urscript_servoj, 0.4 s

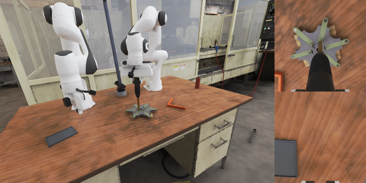R joints -30 -5 25 152 4 33 -119, 482 -400 171, 0 0 -100, 94 34 0, 13. L joints 20 6 27 126 -4 48 -176, 431 -36 241, 1 0 -100, -72 -69 0, 36. Camera 1143 -393 473, -84 42 -35, 47 88 -6
servoj([-0.5243, -0.0886, 0.4398, 2.6473, 0.0742, 0.5750, -2.0720]) # right
rq_move(213) # right
servoj([0.3488, 0.1083, 0.4753, 2.2002, -0.0706, 0.8432, -3.0754]) # left
rq_move(142) # left

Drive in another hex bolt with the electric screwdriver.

servoj([0.3486, 0.1157, 0.4747, 2.2076, -0.0714, 0.8338, -3.0762]) # left
rq_move(172) # left
